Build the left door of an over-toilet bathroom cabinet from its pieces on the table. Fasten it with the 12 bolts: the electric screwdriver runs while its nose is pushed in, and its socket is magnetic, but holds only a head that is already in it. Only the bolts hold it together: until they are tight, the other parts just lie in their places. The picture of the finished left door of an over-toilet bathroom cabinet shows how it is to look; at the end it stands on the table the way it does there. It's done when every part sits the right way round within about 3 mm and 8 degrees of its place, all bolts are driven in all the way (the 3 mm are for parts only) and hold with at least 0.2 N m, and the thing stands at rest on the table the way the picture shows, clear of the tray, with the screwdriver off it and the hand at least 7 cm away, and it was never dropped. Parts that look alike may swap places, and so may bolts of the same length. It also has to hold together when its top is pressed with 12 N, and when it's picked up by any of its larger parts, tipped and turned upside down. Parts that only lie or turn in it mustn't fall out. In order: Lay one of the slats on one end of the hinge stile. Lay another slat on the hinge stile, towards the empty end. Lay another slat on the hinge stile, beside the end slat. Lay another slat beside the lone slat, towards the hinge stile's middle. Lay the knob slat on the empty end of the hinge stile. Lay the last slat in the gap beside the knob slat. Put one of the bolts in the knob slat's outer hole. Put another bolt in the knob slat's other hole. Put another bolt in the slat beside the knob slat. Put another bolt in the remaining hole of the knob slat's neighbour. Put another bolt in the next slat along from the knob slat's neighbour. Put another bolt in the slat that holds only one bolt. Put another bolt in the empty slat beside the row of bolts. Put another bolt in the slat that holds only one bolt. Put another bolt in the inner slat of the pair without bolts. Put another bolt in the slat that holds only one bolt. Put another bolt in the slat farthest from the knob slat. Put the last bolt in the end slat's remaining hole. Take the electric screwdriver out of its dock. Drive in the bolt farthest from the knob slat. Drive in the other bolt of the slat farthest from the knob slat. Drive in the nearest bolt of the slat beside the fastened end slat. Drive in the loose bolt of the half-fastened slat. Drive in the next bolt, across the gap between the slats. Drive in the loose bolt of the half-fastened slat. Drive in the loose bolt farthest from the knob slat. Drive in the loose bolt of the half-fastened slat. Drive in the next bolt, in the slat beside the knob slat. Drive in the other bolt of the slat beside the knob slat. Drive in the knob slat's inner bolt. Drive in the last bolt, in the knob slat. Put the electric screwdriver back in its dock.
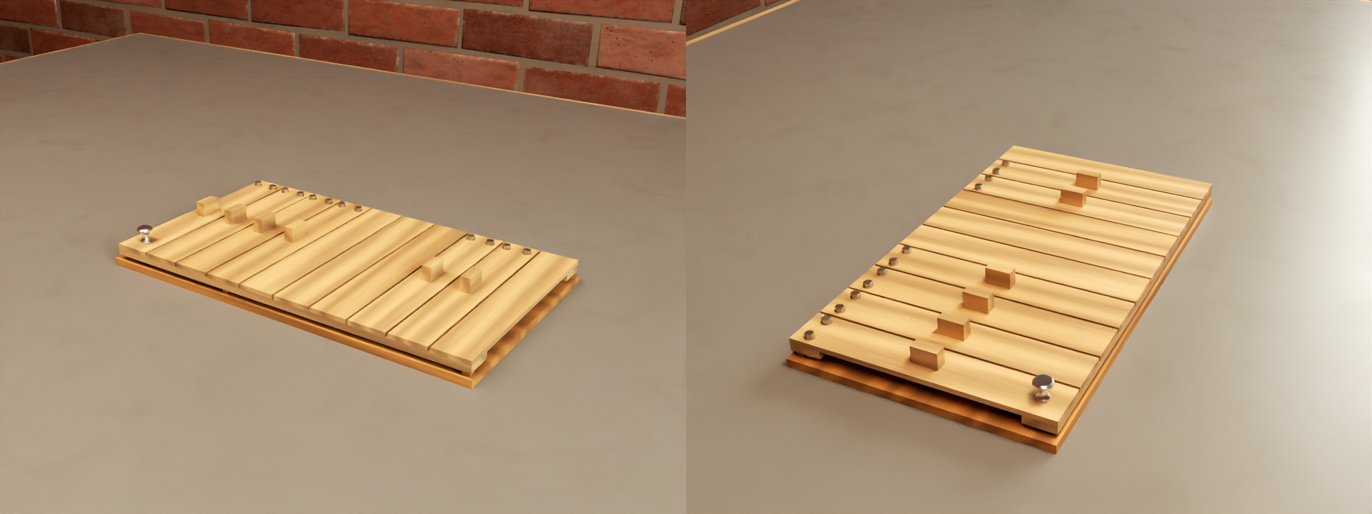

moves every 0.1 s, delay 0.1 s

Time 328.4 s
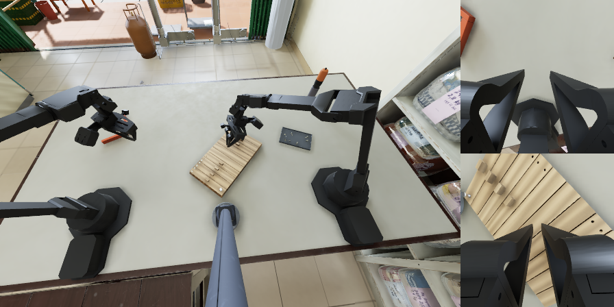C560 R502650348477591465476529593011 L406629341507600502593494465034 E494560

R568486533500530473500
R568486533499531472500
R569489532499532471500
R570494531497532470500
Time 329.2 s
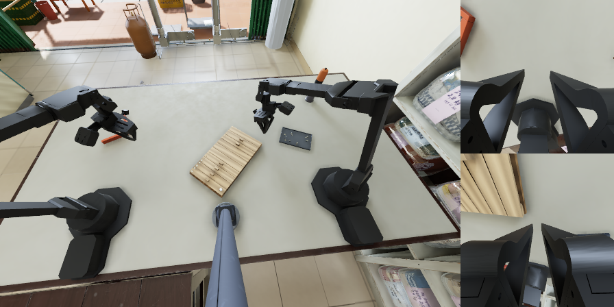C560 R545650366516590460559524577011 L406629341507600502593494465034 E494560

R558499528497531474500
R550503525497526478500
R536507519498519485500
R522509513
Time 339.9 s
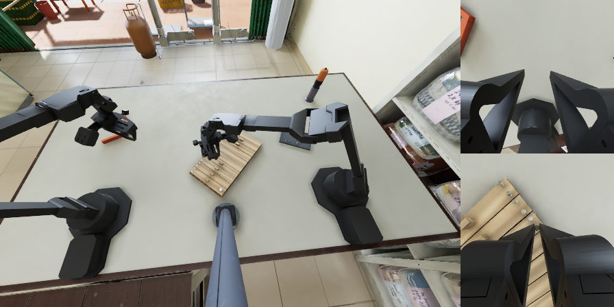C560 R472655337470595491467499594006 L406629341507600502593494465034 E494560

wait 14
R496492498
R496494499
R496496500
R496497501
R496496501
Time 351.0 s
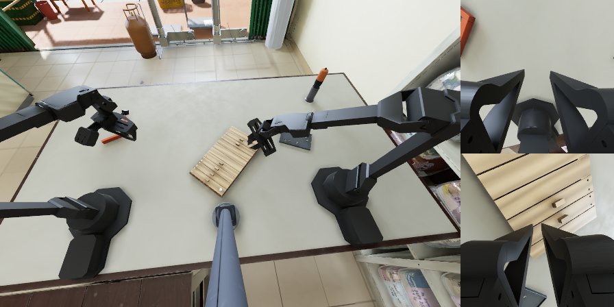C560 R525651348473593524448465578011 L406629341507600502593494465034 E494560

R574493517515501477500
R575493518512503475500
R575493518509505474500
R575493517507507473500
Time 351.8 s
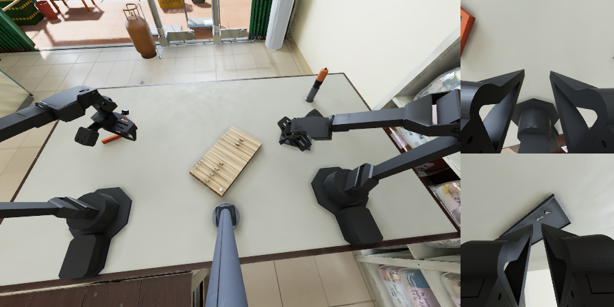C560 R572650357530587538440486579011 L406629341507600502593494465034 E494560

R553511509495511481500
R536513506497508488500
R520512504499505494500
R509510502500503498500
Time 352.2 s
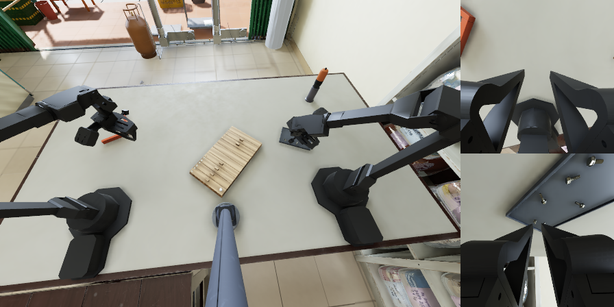C560 R588654360551581530448502585011 L406629341507600502593494465034 E494560

R504507502
hold
hold
hold
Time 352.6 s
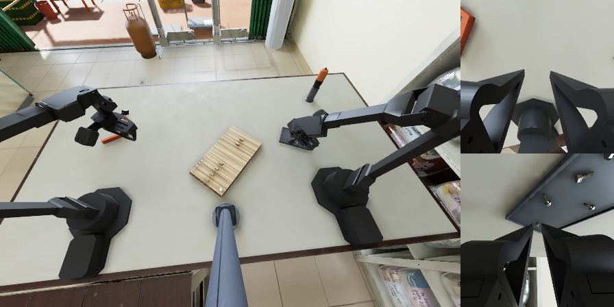C560 R589656360552581528449503586011 L406629341507600502593494465034 E494560

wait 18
R504500503501502500500
R509503507501503500500
R513506509501504500500
R515508510501504500500
R512509508
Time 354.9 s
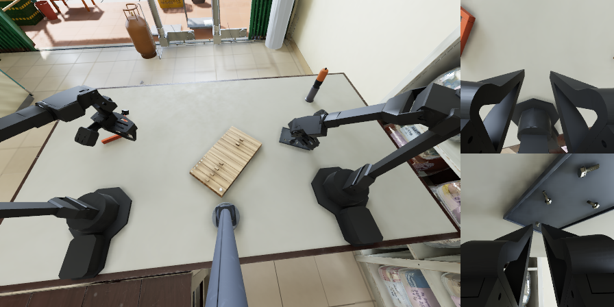C560 R591657361553580527451503587011 L406629341507600502593494465034 E494560

R508509505501502500500
R504508503
R502506502
hold
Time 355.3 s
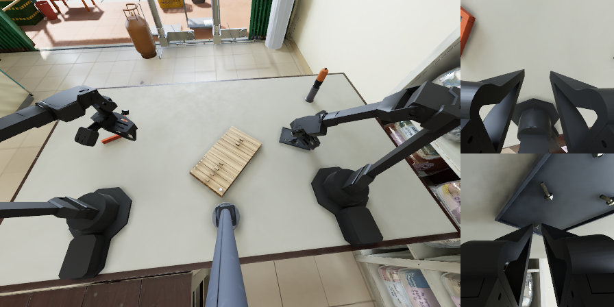C560 R594660363554580526453502588011 L406629341507600502593494465034 E494560

hold
hold
R501500502500501500489
hold
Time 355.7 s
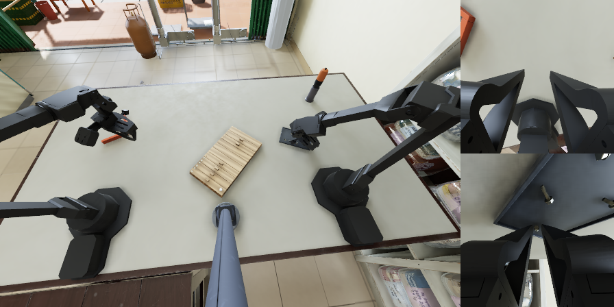C560 R594661363554580527453502588010 L406629341507600502593494465034 E494560

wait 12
R500500501
hold
hold
hold
hold
hold
hold
hold
hold
hold
hold
hold
R500499501501501501500
R499495502
R498491504502500501500
R498487504
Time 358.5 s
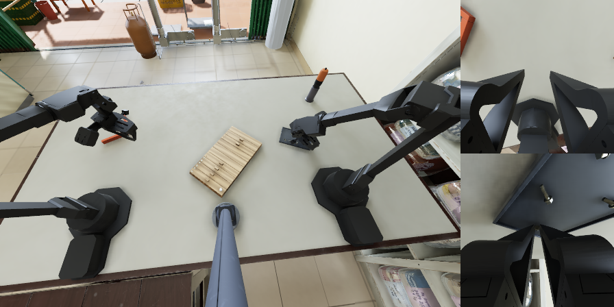C560 R594661363554580526453503588006 L406629341507600502593494465034 E494560

R497483505
R497479505
R494475504502500503500
R486470502503497505500
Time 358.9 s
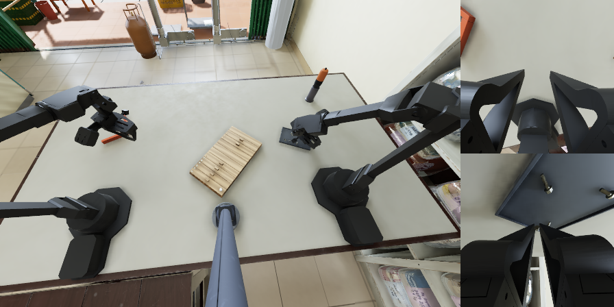C560 R594658363554580527453503588006 L406629341507600502593494465034 E494560

R472467500503493508500
R451472497503487513500
R433479494501483517500
R423488492499481519500
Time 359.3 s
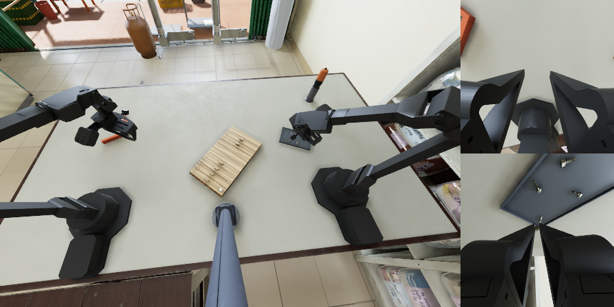C560 R586650362546583531446499584006 L406629341507600502593494465034 E494560

R418493490498481520500
R418494490496483520500
R418495489494486519500
R418495488492488519500
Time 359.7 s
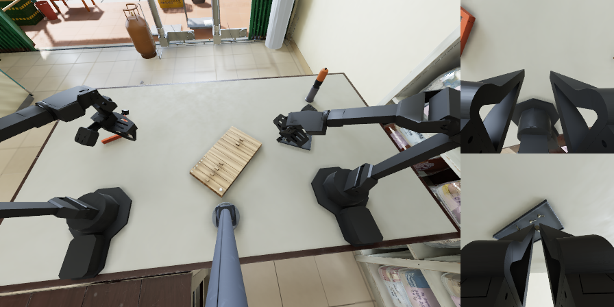C560 R563649358523591534432490573006 L406629341507600502593494465034 E494560

R417494487491490518500
R416494485490492518500
R417493485489494517500
R417493485488495516500
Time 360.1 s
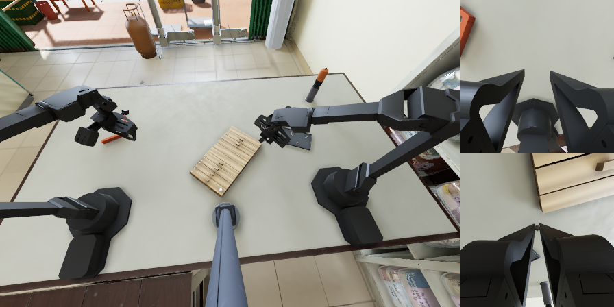C560 R539649354504597526427485567006 L406629341507600502593494465034 E494560

R418492486487496514500
R418491485486498513500
R419490484485499512500
R419489484485500512500
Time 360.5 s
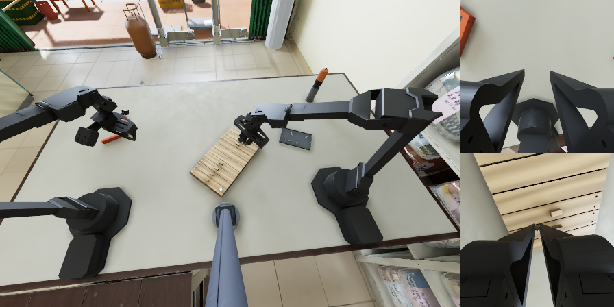C560 R515649350490599511427485567006 L406629341507600502593494465034 E494560

R419489484484501511500
R420490484484502510500
R422492483483503509500
R430496483485502507500
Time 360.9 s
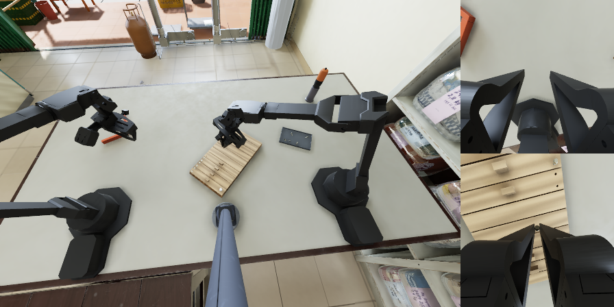C560 R491649345481598494430491571006 L406629341507600502593494465034 E494560

R441499483487502506500
R459502487
R474503490495500504500
R485500494
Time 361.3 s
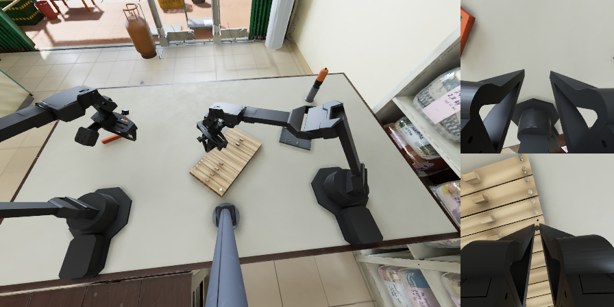C560 R475652341478596481431498573006 L406629341507600502593494465034 E494560

R490497497500499504500
hold
hold
hold
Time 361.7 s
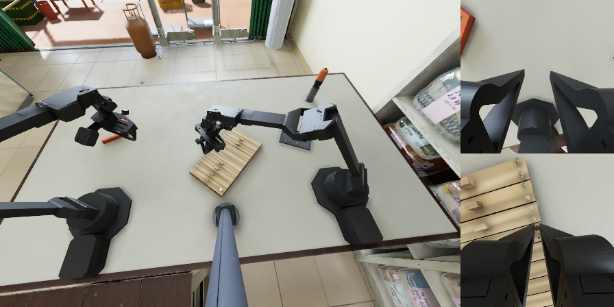C560 R474654340476595480431498573006 L406629341507600502593494465034 E494560

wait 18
R496491497500499502500
R498494497499499501500
R500496497498500501500
R499497498
R498497499
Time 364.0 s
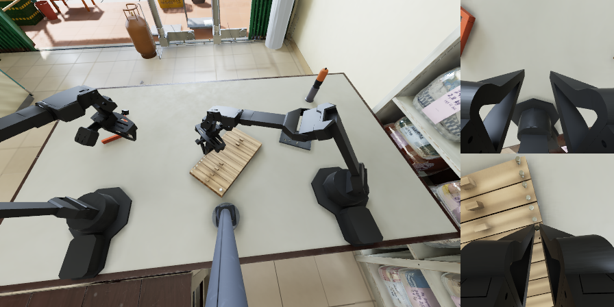C560 R474655340477595479431499573006 L406629341507600502593494465034 E494560

R498496501
R498496501
R498496501
R498496501
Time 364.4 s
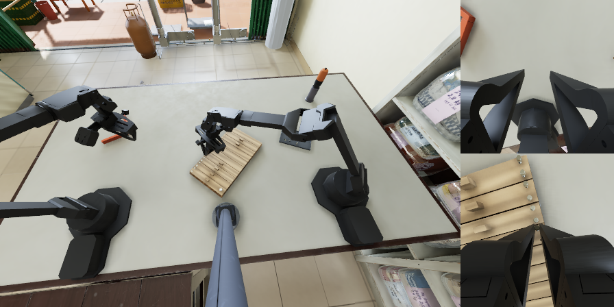C560 R474656339477595478431500573006 L406629341507600502593494465034 E494560

R497496501
R497496501
hold
hold
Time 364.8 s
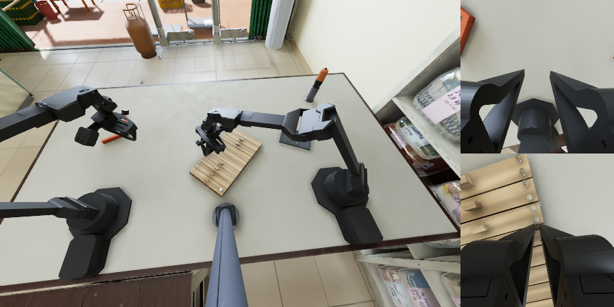C560 R474657339477595478432500573006 L406629341507600502593494465034 E494560

R498496500
R497493501499500504500
R497486503496500509500
R497481504492500514500
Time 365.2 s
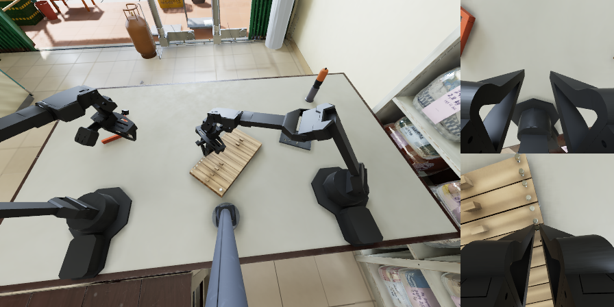C560 R474657339476595478432500573006 L406629341507600502593494465034 E494560

R497479504489500518500
R497479504488501520500
R497479504487501521500
R497479504488501520500
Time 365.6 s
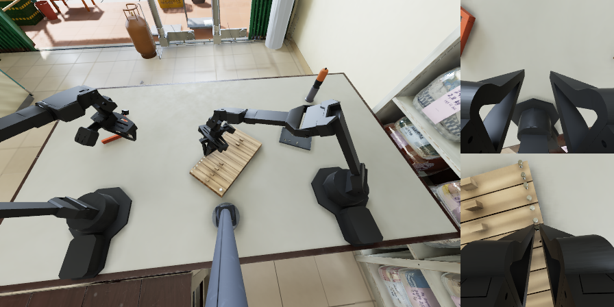C560 R474657339465588468431499572006 L406629341507600502593494465034 E494560

R497479504489502518500
R496478504492502515500
R496478504
hold
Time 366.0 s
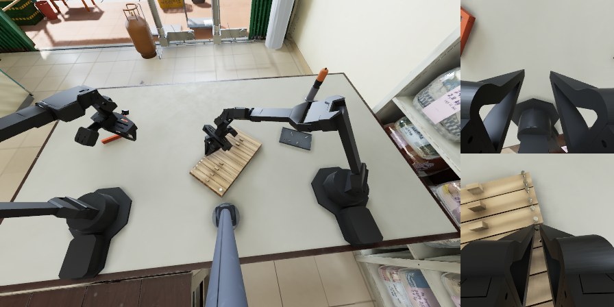C560 R474658340452576457431498573006 L406629341507600502593494465034 E494560

hold
R496478504
hold
hold
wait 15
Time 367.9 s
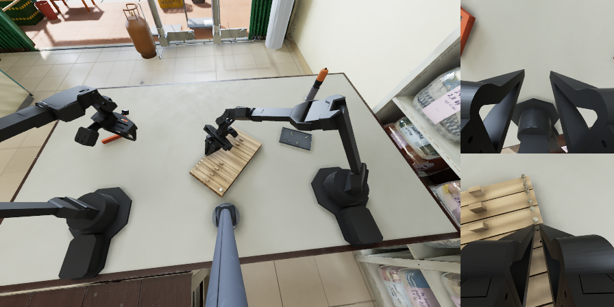C560 R474658340450574455432498573006 L406629341507600502593494465034 E494560

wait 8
R496479504502501505514
R496479504502501505512
hold
R496478504
hold
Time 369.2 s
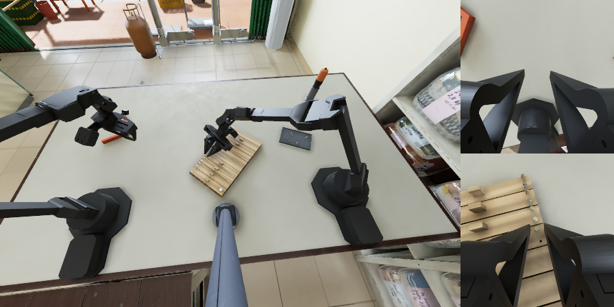C560 R474658340449574456432498573018 L406629341507600502593494465034 E494560

R495475505
R494471505
R494467505
R493463506
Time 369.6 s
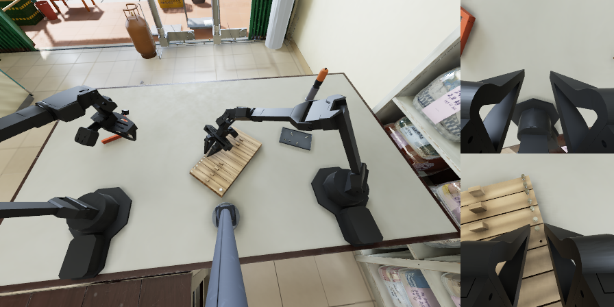C560 R474658339450574455432498573018 L406629341507600502593494465034 E494560

R494459506
R495456506502501505493
R506459509500505500500
R521465514498510493500
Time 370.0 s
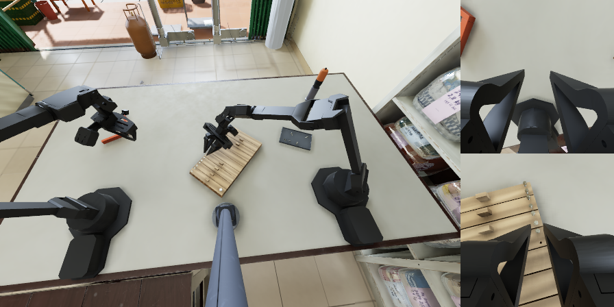C560 R474654339450574455432499573012 L406629341507600502593494465034 E494560

R539473521496516485500
R556480527494522478500
R565483531494526474500
R570484532494528473500
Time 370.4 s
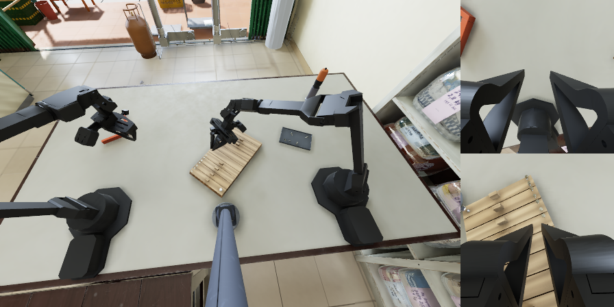C560 R484650343456579457444513582011 L406629341507600502593494465034 E494560

R571485531494530472500
R571486530494531472500
R571487529494532472500
R571487529494533472500
